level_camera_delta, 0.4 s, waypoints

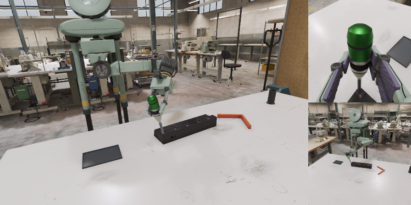R -8 254 620, -27 57 -77, -92 10 39, 37. Base. Camera 429, -2 34 94, 100 6 0

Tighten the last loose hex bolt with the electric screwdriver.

R490497489509500492484 B500500500
